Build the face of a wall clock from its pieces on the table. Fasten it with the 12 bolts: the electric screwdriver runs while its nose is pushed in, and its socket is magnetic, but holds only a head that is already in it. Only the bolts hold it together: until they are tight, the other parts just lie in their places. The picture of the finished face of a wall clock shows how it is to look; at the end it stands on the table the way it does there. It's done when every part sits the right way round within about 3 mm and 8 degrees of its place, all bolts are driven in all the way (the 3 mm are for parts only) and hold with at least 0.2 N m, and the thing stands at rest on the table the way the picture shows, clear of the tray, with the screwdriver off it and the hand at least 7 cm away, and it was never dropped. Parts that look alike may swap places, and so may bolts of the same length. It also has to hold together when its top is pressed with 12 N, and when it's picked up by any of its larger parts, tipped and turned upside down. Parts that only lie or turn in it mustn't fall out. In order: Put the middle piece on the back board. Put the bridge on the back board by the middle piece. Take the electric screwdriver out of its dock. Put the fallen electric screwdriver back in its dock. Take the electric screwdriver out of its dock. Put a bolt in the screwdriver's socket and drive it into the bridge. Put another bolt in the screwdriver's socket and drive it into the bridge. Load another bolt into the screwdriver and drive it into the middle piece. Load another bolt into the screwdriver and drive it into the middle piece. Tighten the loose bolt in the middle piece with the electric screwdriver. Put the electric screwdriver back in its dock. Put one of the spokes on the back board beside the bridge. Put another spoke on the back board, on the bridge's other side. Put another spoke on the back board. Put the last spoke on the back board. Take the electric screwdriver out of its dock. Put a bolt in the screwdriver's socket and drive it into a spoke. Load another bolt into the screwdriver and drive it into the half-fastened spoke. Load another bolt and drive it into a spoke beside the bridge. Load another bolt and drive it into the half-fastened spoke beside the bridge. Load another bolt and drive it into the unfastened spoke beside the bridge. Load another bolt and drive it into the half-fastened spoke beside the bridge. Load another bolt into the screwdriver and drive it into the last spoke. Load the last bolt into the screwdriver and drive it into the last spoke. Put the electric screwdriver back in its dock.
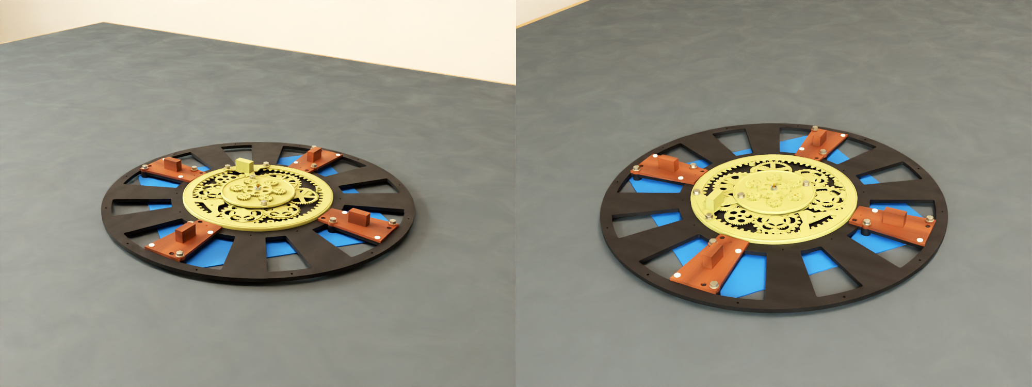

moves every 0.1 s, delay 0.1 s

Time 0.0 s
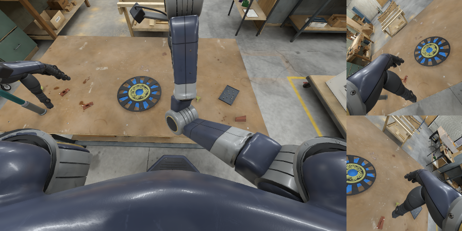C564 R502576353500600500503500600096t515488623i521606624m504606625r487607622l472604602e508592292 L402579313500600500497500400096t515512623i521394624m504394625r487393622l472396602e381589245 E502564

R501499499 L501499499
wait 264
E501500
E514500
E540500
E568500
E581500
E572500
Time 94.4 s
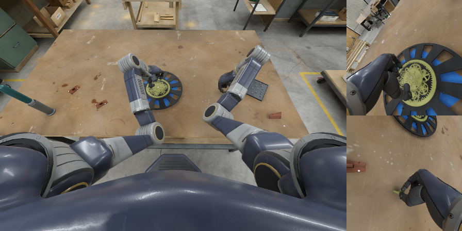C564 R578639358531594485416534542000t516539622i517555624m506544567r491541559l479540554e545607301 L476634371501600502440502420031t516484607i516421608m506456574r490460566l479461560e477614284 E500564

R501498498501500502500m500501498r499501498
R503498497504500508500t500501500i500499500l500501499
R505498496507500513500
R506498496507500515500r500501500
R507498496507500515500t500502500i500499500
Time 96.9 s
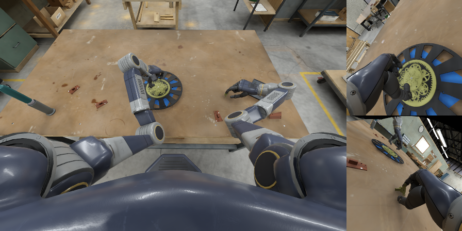C564 R585641355458588521421453539015t515526624i515570625m507543570r490540562l478541556e568611294 L476634371501600502440502420031t516484607i516421608m506456574r490460566l479461560e477614284 E500564

R503498497499500496500i500502500r500500502
R503499497499500496500t500496500i500502500r500500503l501499502
R503499498499500497500m500500502
R502499498499500498500
Rt500498500
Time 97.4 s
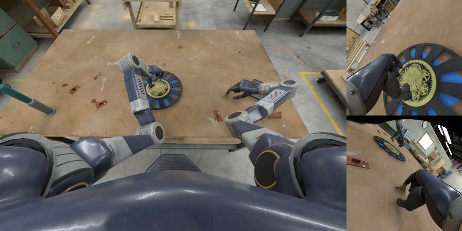C564 R587641354463591519418459540023t515520624i515574625m507543574r490540566l479539559e568611294 L476634371501600502440502420031t516484607i516421608m506456574r490460566l479461560e477614284 E500564

hold
hold
hold
Rt500499501
Rt500498501
hold
R499499499
hold
hold
hold
Rt500498500
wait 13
Rt500498499
hold
hold
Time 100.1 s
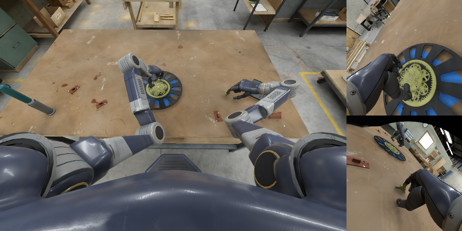C564 R587641354463591518418459541025t515519624i515575625m507543575r490540566l479539559e568611294 L476634371501600502440502420031t516484607i516421608m506456574r490460566l479461560e477614284 E500564

Rt500500501
hold
Rt500501501
hold
hold
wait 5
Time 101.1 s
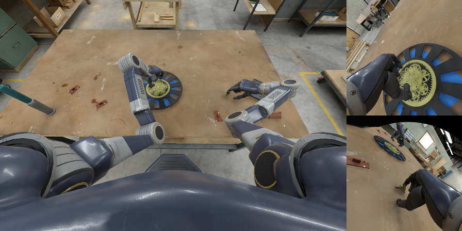C564 R588641354464591518418459541025t515518625i515575625m507543575r490540566l479539559e568611294 L476634371501600502440502420031t516484607i516421608m506456574r490460566l479461560e477614284 E500564

Rt500501499
hold
hold
Rt500499500
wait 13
Rt500501500
R498498500499499497500t500504500i500496500
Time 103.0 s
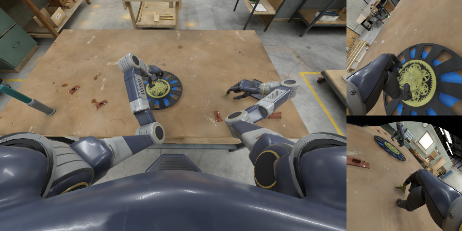C564 R587641354463591518418459541025t515519624i515575625m507543575r490540566l479539559e568611294 L476634371501600502440502420031t516484607i516421608m506456574r490460566l479461560e477614284 E500564

R497496502497498494500t500506500i500495500
R495495503496498493500t500504500
R494495502497499494500t500505500i500495500
R495496501498499495500i500495500
R494496501498500495500t500503500m500500498r500501499l500500499
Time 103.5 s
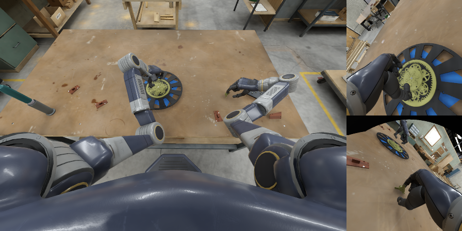C564 R586640355471595513414468540017t515524624i515569625m507543575r490540566l479539559e567611295 L476634371501600502440502420031t516484607i516421608m506456574r490460566l479461560e477614284 E500564

R494496502499500496500t501506499i501495499m500500497r500500497l500500497
R494498501499500498500t501506499i501495499m500500497r500500497
Rt500505499i500495499m500500497r500500497l500500497
Rt500503499m500500497r500500497
R501499498502500503500t500503500i500497500m500500497r500500497l501501498
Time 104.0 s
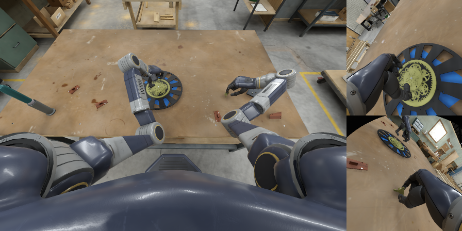C564 R584639356477597511412474541005t516532623i516562624m507543571r490540563l479539556e565611295 L476634371501600502440502420031t516484607i516421608m506456574r490460566l479461560e477614284 E500564

R504499497504500507500t500502500m500500497r500500497l501501498
R505500496505500511500t499502500i500498500m500500497r500501498l500501498
R506501496506500514500t499503500i500497500m500500497r500501498e515498497
R506502497506500513500t500503500m500501498l500501499
R505503497506500511500t500503500i500497500r500501499e515500494
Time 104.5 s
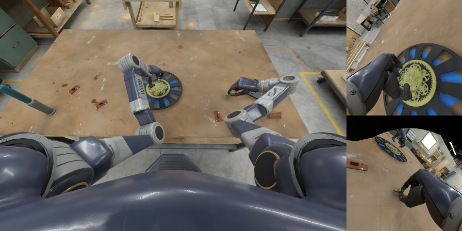C564 R586639355462591517418458538000t515536623i516558624m507543566r490541559l479541553e569611295 L476634371501600502440502420031t516484607i516421608m506456574r490460566l479461560e477614284 E500564

R503502497504500507500t500503499i500497499
R503501497
R500501499t500501500i500499500m500500501l500500501
R497503500500500499500t500496501i499504501m500498503r500499502l501499503
R495503501499500498500t500490502i499510502m499499507r500499506l500499504
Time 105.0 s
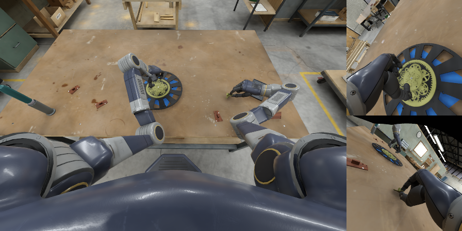C564 R588641354452585522423447536000t515539622i516555624m507544565r490542558l479542553e573611293 L476634371501600502440502420031t516484607i516421608m506456574r490460566l479461560e477614284 E500564

R495500501t500493501i499506501m499500505r500500505l500498505
R497499499499500498500t500491501i499509501m500500503r500500504l500499504
R499499498499500497500t500498500i500502500m500500502l500499503
R501498498498500496500t500494500i500506500m500500502r500500502
R502498498498500496500t500499500i500501500m500500502r500500502
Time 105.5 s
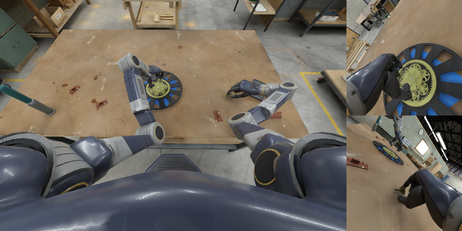C564 R586642354456587521421451537010t515529624i515565626m506543572r490541564l479539559e572611293 L476634371501600502440502420031t516484607i516421608m506456574r490460566l479461560e477614284 E500564

R503498497499500497500t500494500i500506500m500500502
R503499497499500497500t500498500i500502500
R502499498499500496500t500494500i500505500
R502499498499500497500
R501499498499500498500
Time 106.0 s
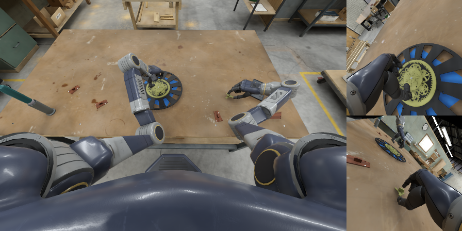C564 R588641354462591518418457538018t515523624i516570625m506543574r490541566l479539560e572611293 L476634371501600502440502420031t516484607i516421608m506456574r490460566l479461560e477614284 E500564

hold
hold
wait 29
R499498499
R499495499
R499491499t500505500i499495500
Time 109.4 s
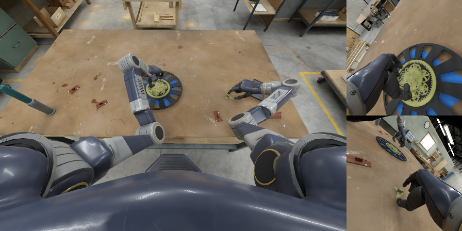C564 R589641353463591517417459539023t515520624i516573626m506543574r490541566l479539560e572611293 L476634371501600502440502420031t516484607i516421608m506456574r490460566l479461560e477614284 E500564

R499486500499502499500e501501499
R498485500498506499500i500495500
R497490499496514498500t500504500i501495499r500500499
R496494500494521497500t501512498i502487497m500500498r500500497l500500498
R495496500493524497500t502518495i503481494m500500497l501500497
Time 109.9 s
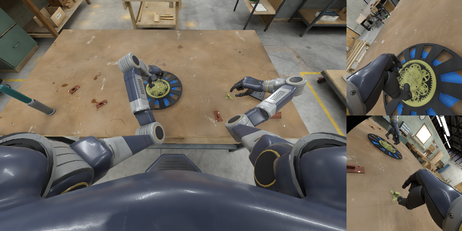C564 R588635354470594518425465556009t515529624i516563624m506543574r490541565l479539559e566615290 L476634371501600502440502420031t516484607i516421608m506456574r490460566l479461560e477614284 E500564

R495497501493524497500t500497501i499504501m500500499r499500500l501500500
R496498501493524496500m500500502r500500502l500500502
R496497501493524496500r500500502l500500502
R496497501493523497500
R496497501493523497500
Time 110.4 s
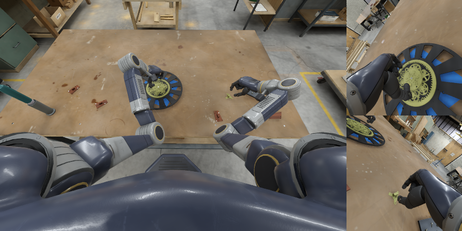C564 R587634355483597516454477586013t515527625i515566625m506543574r490541566l479539560e557621283 L476634371501600502440502420031t516484607i516421608m506456574r490460566l479461560e477614284 E500564

R496497501493524496500
R496497502493524496500
R496497502493523496500
R496498502493523496500
R496498501493522497500
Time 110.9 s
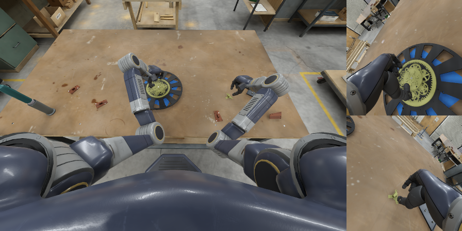C564 R586633356496600507499493600014t515526625i515567625m506543574r490541566l479539560e549624277 L476634371501600502440502420031t516484607i516421608m506456574r490460566l479461560e477614284 E500564

R496498501494519497500
R498498501496514498500
R499498500498509498500
R499499499499504499500
hold
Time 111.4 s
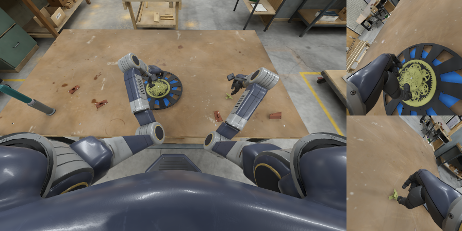C564 R585633356500600501522499598014t515526625i515567625m506543574r490541566l479539560e547624277 L476634371501600502440502420031t516484607i516421608m506456574r490460566l479461560e477614284 E500564

hold
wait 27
R499501500
R499505500
R499511499
R500517498500499500500
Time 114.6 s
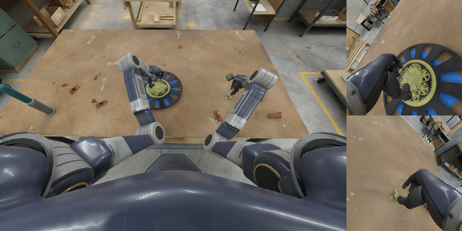C564 R585634356500600500522500598014t515526625i515567625m506543574r490541566l479539560e547624276 L476634371501600502440502420031t516484607i516421608m506456574r490460566l479461560e477614284 E500564

R500519498
R500516498
R499510499
R499506499
hold
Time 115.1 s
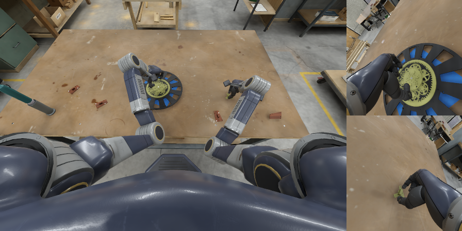C564 R585643356500600500521500598014t515526625i515567625m506543574r490541566l479539560e547626271 L476634371501600502440502420031t516484607i516421608m506456574r490460566l479461560e477614284 E500564

hold
Rt500506500i500496500
Rt500507500i500495500
Rt499507500i500495500
Rt499506500i500495500
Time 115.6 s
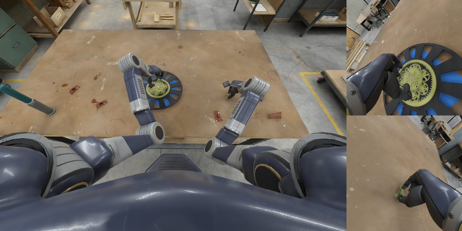C564 R585643356500600500521500598007t515531625i515563626m506543574r490541566l479539560e547626270 L476634371501600502440502420031t516484607i516421608m506456574r490460566l479461560e477614284 E500564

Rt500503499i500497499
Rt501507497i501493497m500500498r500500499l500500499
R500500500t502512496i502488496m500500497r500500497l500500497
Rt502513496i502488496m500500497l501500497
Rm500500497r500500497
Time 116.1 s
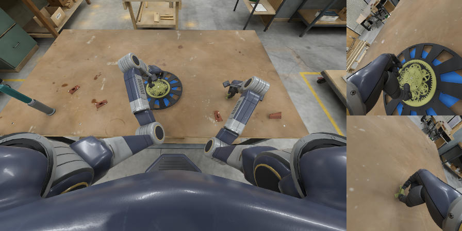C564 R585643356500600500521500598004t515533624i515561625m507543572r490541563l479539557e547626271 L476634371501600502440502420031t516484607i516421608m506456574r490460566l479461560e477614284 E500564

Rm500500497r500500497l501501497
Rm500500497
Rm500500497r500500497l500500498
Rm500500497l500500498
Rm500500497r500501497l500500498
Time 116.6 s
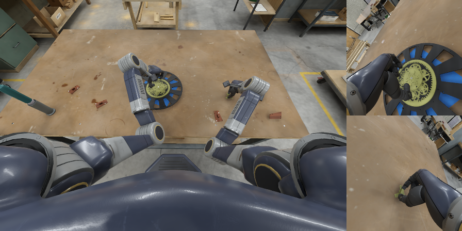C564 R585643356500600500521500598004t515533624i516561625m507544568r490540560l479540554e547626271 L476634371501600502440502420031t516484607i516421608m506456574r490460566l479461560e477614284 E500564

Rm500500497
Rm500500497l500501499 L498499498500499500500
R499497499m500501498r499501498l500501499 L495498497500498500500
R499492499 L490497494500496500500
R500486499r499501499l500501499 L483496491500493500500
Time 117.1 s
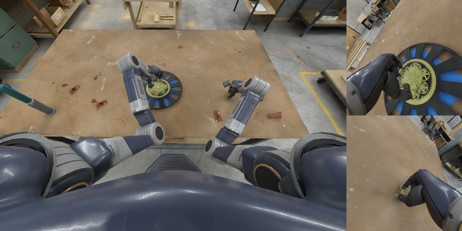C564 R585643356500600500521500598004t515533624i516561625m507544563r490542557l479541552e547626271 L475634370501600502442502419031t516484607i516421608m506456574r490460566l479461560e477614284 E500564

R497480501500499500500r500501499 L478494488500490500500
R490474504500498500500 L474493486499488500500
R479477509500496500500 L471493485499487500500
R466488514500493500500 L470493485500486500500
R457496517500491500500 L470493485500486500500e499503495
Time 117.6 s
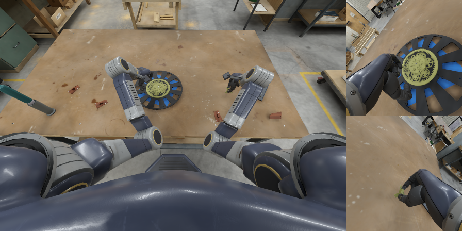C564 R579632359500600500517500599004t515533624i516561625m507545563r490543556l478542551e546624277 L461630364501600502460502408031t516484607i516421608m506456574r490460566l479461560e475617280 E500564

R454498518500491500500 L470493485499486500500
R455498519500491500500 L471493484499487501500
R455499519500490500500 L470493484499487501500
R455498519500490500500 L470493485499487500500
R455498519500491501500 L471493485499486500500
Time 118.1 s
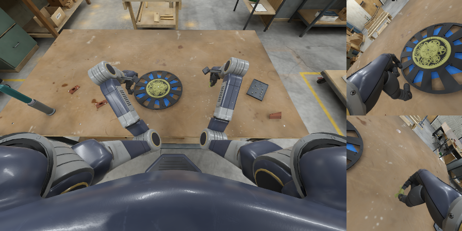C564 R554632370500600499499501600004t515533624i516561625m507545563r490543556l478542551e542622280 L445627356500600501485501401031t516484607i516421608m506456574r490460566l479461560e473619278 E500564

R456498519501491501500 L472493484500486500500
R456498519501491500500 L471493484500487500500
R457498518500491500500 L473493485500488500500e499497504
R459499517500491500500 L476494487499489500500
R467499514501493501500e488489510 L482496490499491501500
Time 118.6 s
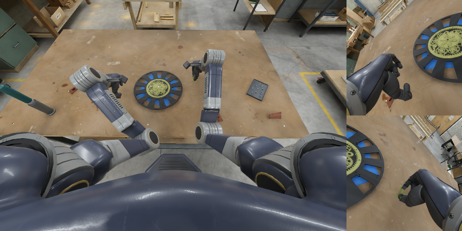C564 R530631380500600499481501598004t515533624i516561625m507545563r490543556l478542551e537617287 L430624348500600501510501400031t516484607i516421608m506456574r490460566l479461560e472619278 E500564

R478499509501496501500 L488497493500494501500
R488499504501498500500 L495498495
R496498502501499500500 L499499497500499500500
R500499500 L500499499
hold
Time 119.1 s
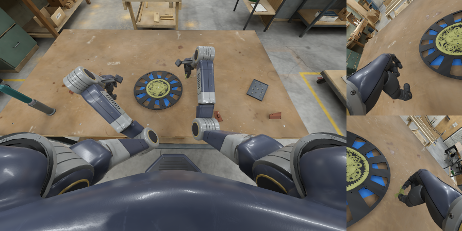C564 R521631385500600500475500597004t515533624i516561625m507545563r490543556l478542551e533613290 L425623345500600500517500402031t516484607i516421608m506456574r490460566l479461560e471619279 E500564

hold
B500502500
B500512500
B500527500
B500542500
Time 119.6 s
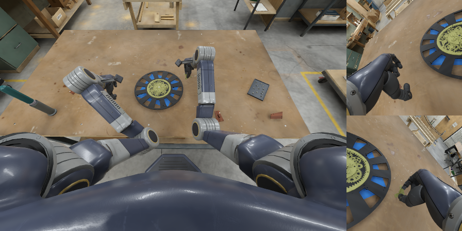C564 R521631385499600500475500597004t515533624i516561625m507545563r490543556l478542551e532613290 L425622345499600500517500402031t516484607i516421608m506456574r490460566l479461560e470619279 E500564

B500551500
B500555500
B500553500
B500545500
B499533500
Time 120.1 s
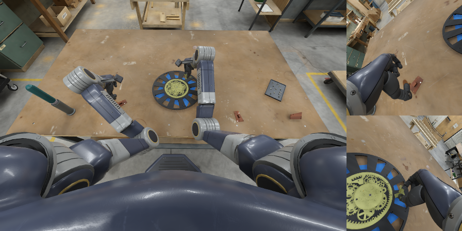C564 R522631385500600500475500597004t515533624i516561625m507545563r490543556l478542551e537613290 L426623345500600500517500402031t516484607i516421608m506456574r490460566l479461560e475619279 E500564

B499518500
hold
hold
R502500499
hold
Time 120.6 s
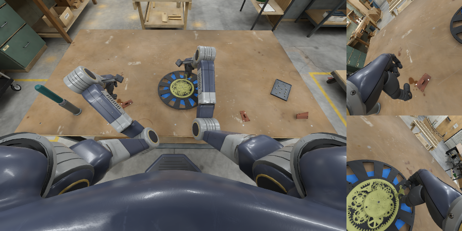C564 R521631384499600500476500597004t515533624i516561625m507545563r490543556l478542551e532613290 L425622345500600500517500401031t516484607i516421608m506456574r490460566l479461560e470619279 E500564

hold
hold
hold
hold
hold
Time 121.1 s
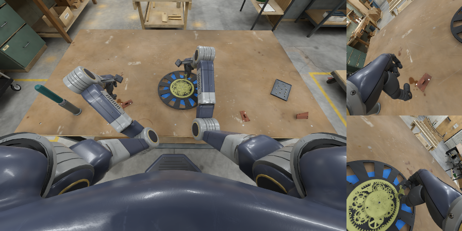C564 R521631384500600500475500597004t515533624i516561625m507545563r490543556l478542551e533613290 L425623345500600500517500402031t516484607i516421608m506456574r490460566l479461560e471619279 E500564

hold
R500500499
R500502500
R500505500
R501510500
R501514499
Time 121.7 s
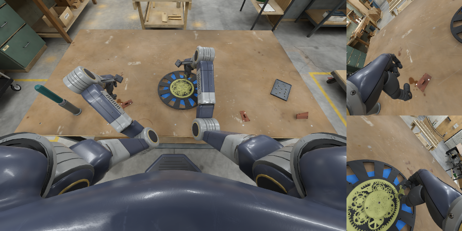C564 R521632385500600500475500597004t515533624i516561625m507545563r490543556l478542551e533613290 L425623345500600500517500402031t516484607i516421608m506456574r490460566l479461560e471619279 E500564

R501512499
R500508499
hold
hold
hold
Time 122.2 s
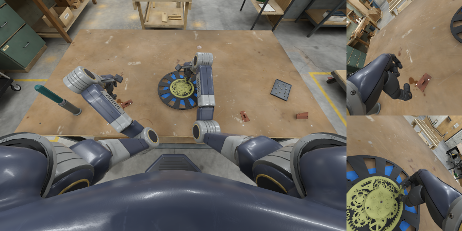C564 R521638385500600500475500597004t515533624i516561625m507545563r490543556l478542551e534615288 L425623345500600500517500402031t516484607i516421608m506456574r490460566l479461560e471619279 E500564

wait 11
Rt502513496
hold
hold
hold
hold
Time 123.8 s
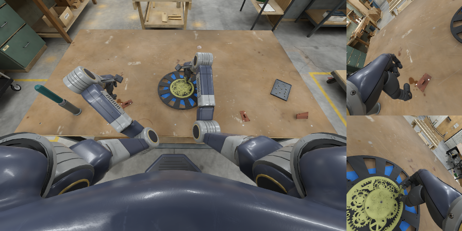C564 R521638385500600500475500597004t516533624i516561625m507545563r490543556l478542551e534615288 L425623345500600500517500402031t516484607i516421608m506456574r490460566l479461560e471619279 E500564

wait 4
Rt501512496
hold
hold
R500500499
R500501499502500499500
R500503498504501497500
R500505498505501496500
R500506498505500497500
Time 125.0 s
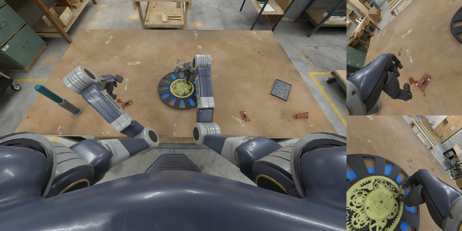C564 R522639385503600504476497597004t516533624i516561625m507545563r490543556l478542551e534616287 L425623345500600500517500402031t516484607i516421608m506456574r490460566l479461560e471619279 E500564

R500504499
R500502499
hold
R500500498501500499500
R499499497
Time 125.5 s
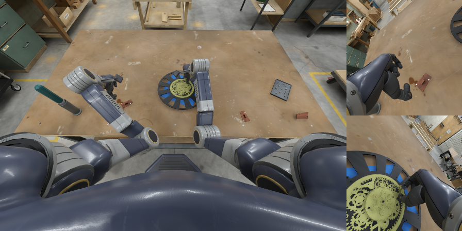C564 R521641385505600507476494597004t516534624i516561625m507545563r490543556l478542551e535618284 L425623345500600500517500402031t516484607i516421608m506456574r490460566l479461560e471619279 E500564

R499499497500500500500
hold
R500499499499500501500
R500499499498500501500
R501499499497501502500
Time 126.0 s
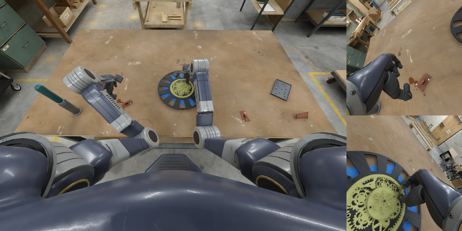C564 R521641384505600507476494597004t516534624i516561625m507545563r490543556l478542551e535618283 L425623345500600500517500402031t516484607i516421608m506456574r490460566l479461560e471619279 E500564

R501499500495501503500
R501499501494500504500
R501499501494499504500
R501498500496500503500
R501499499498500501500
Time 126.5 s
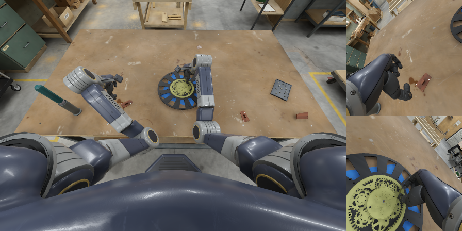C564 R521640384498600497476503597004t516534624i516561625m507545563r490543556l478542551e534615288 L425623345500600500517500402031t516484607i516421608m506456574r490460566l479461560e471619279 E500564

R500499498
R499499497
R499500497501500500500
R499500497502500499500
R499500498503500498500
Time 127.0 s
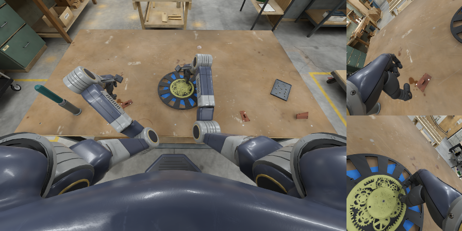C564 R521641383499600497476502597004t516534624i516561625m507545563r490543556l478542551e534616287 L425623345500600500517500402031t516484607i516421608m506456574r490460566l479461560e471619279 E500564

hold
R500500499501500499500
hold
hold
hold
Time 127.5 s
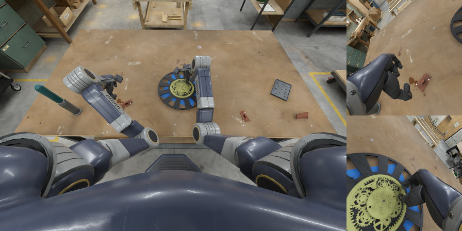C564 R521641383501600499476501597004t516533624i516561625m507545563r490543556l478542551e534616286 L425623345500600500517500402031t516484607i516421608m506456574r490460566l479461560e471619279 E500564

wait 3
Rt500512496
hold
Ri502488496
hold
hold
